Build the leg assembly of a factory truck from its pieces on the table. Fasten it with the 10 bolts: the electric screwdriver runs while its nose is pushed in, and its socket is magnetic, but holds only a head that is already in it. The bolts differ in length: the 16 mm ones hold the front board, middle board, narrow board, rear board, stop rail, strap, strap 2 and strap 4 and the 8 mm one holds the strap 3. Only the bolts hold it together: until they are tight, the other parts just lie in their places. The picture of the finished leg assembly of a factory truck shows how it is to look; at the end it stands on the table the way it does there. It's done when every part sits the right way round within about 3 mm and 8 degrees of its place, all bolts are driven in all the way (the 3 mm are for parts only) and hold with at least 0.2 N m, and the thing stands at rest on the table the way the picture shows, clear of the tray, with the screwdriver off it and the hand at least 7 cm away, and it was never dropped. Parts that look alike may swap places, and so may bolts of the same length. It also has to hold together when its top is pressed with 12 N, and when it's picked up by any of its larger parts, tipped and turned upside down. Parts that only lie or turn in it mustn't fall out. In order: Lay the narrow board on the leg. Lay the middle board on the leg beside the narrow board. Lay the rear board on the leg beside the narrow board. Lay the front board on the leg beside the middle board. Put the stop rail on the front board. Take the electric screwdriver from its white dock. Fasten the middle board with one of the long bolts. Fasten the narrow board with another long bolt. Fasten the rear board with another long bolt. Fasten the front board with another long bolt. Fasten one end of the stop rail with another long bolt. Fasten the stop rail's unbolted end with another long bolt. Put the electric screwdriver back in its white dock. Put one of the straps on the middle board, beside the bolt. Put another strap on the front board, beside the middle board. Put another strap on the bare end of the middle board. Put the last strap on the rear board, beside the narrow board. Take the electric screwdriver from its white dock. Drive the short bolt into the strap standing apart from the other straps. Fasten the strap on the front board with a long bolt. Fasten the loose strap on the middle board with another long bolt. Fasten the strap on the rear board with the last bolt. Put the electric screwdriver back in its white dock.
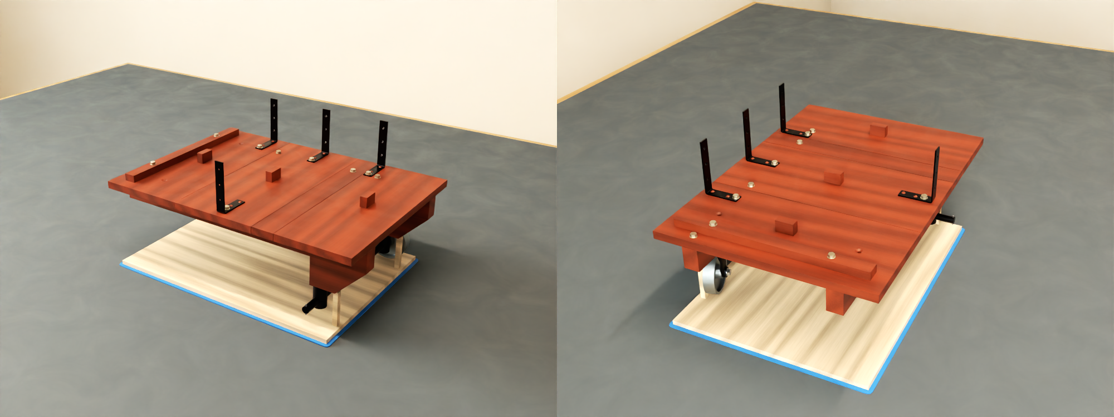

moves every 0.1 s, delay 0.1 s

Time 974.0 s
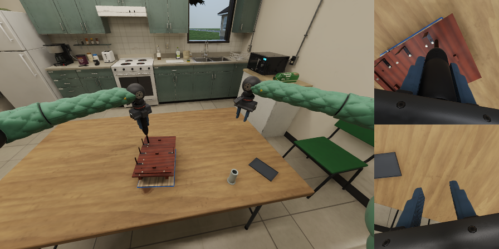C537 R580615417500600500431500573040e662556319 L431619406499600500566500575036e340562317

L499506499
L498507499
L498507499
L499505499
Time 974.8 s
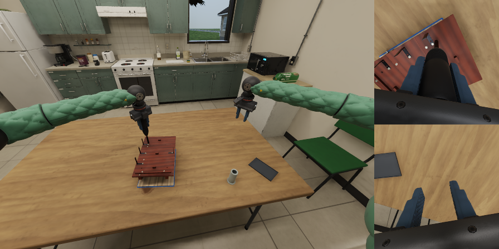C537 R580615417500600500431500573040e661556320 L431621406499600500566500575036e340563317

hold
L499502499
L499499499
L499495499
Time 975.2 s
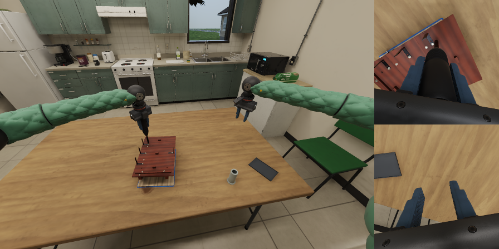C537 R580615417500600500431500573040e661556320 L431620406499600500566501575036e340563317

L499492498
L499489497
R499497498 L500483495
L500477486
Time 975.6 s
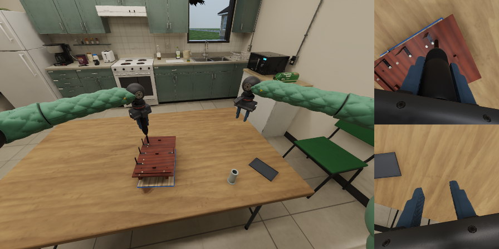C537 R580615417500600500431500573040e662556319 L431617405499600501566500575036e340561316

L501476475
L501479464
L502485456e488495488
Re494499507 L502493451
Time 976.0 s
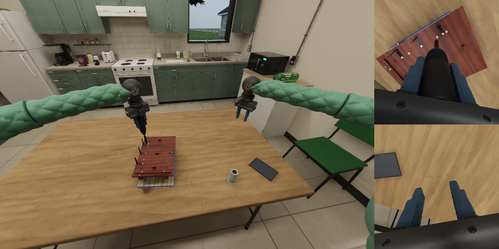C537 R580613417500600500431500573040e662555319 L432608392499600501566500575036e334557311

L502499449e487502485
Re495495507 L502505456
L500516463
L500514478
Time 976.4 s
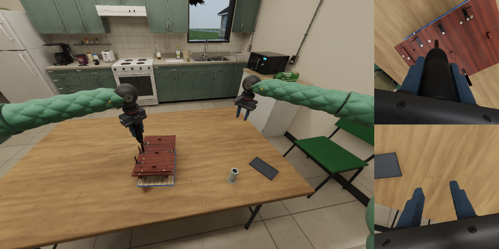C537 R580613417500600500431500573040e662554320 L433611375499600501566500575036e327557303

L500516488499500500500
L500508496
hold
hold
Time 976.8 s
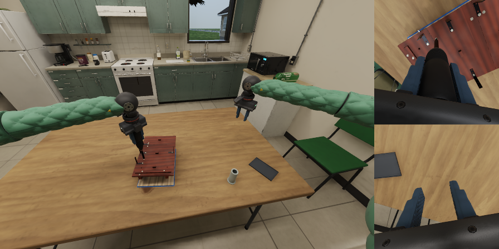C537 R580614417500600500431500573040e662554320 L433616372499600500566501575036e327559302

hold
hold
hold
hold
hold
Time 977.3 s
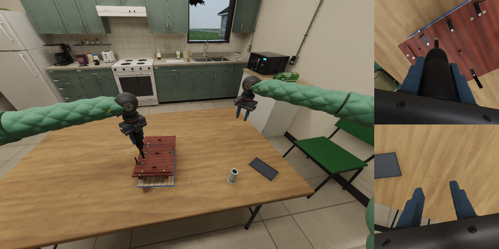C537 R580614417500600500431500573040e662554320 L433616372499600500566501575036e327559302

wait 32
L499499499
L498502500
L497504501
L497505500
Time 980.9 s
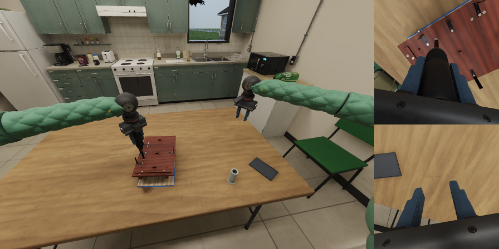C537 R580614417500600500431500573040e662554320 L432617372499600500566501575036e327560302

L499504499
L499505498
L499506498
L499507499
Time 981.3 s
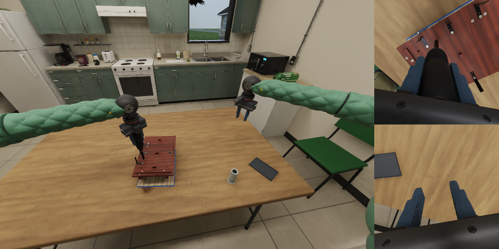C537 R580614417500600500431500573040e661554320 L432619373499600500566500575036e326561302

L499506499
L499506499
hold
hold
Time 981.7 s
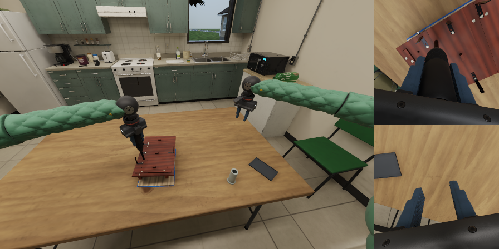C537 R580614418500600500431500573040e661554320 L432620373499600500566501575036e326562303

hold
hold
L499503499
L499500499
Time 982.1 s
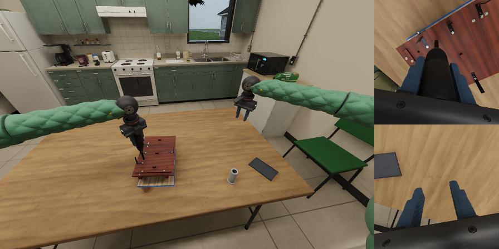C537 R580614418500600500431500573040e661554321 L432620373499600500566501575036e326562303

L499497499
L499493498
L500490497
L500486496
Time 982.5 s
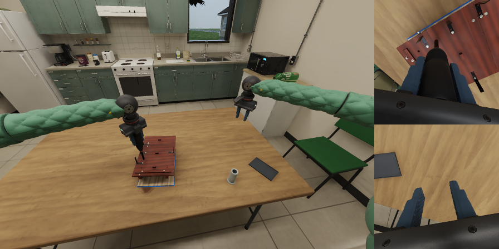C537 R580614417500600500431500573040e661554320 L432619372499600500566501575036e326561302

L500481490
L500479479
L500481467
L501487457
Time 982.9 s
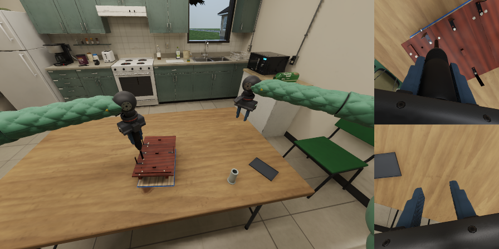C537 R580614417500600500431500573040e662554319 L432612367499600500566500575036e324558299

L502496454
L501506460e493504489
L501511471
L500512484
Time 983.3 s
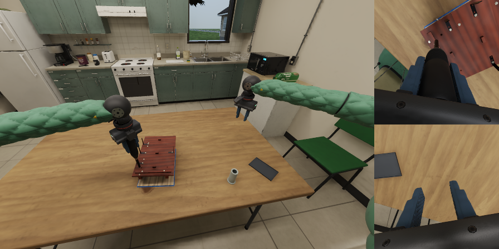C537 R580613418500600500431500573040e662554320 L433612350499600501566500575036e320559293

L500509493
L500505497
hold
hold
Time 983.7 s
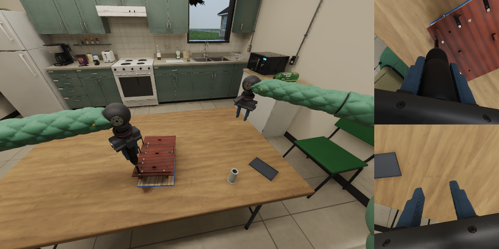C537 R580614418500600500431500573040e662554320 L433616348499600500566501575036e320560292

hold
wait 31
L499498499
L498501500
L497504500
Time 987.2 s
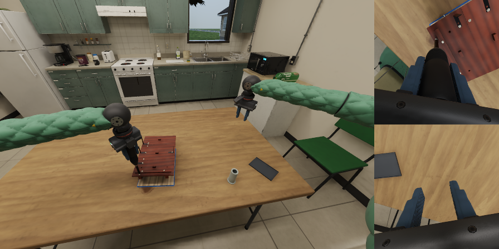C537 R580613418500600500431500573040e662554320 L433616348499600500566501575036e320560292

L498505499
L499504499
L499504499
L499504499
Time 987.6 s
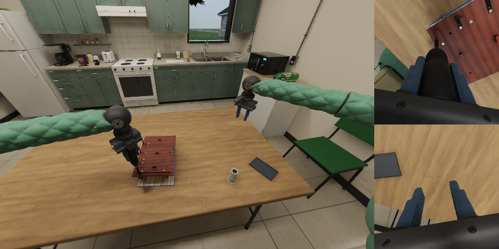C537 R580613418500600500431500573040e662554320 L433619348499600500566501575036e320562292

L499505499
L499506499
hold
hold
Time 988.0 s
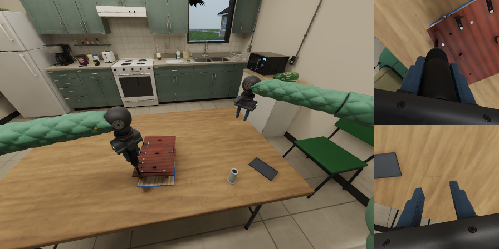C537 R580614418500600500431500573040e661554321 L433620348499600500566501575036e319562293

hold
hold
hold
L499503499
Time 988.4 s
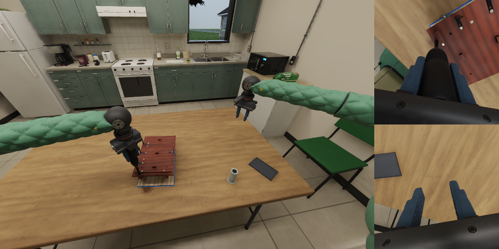C537 R580614418500600500431500573040e661554321 L433620348499600500566501575036e319562293

L499501499
L499498498
L499494498
L500492498
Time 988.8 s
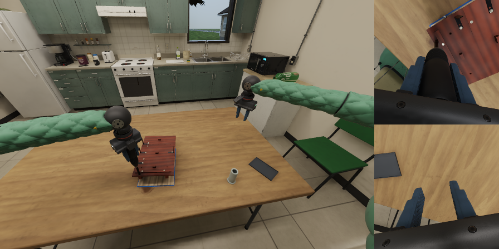C537 R580614418500600500431500573040e661554320 L433619348499600500566501575036e319562292

L500491499
L500489499
L499491498
L499493498
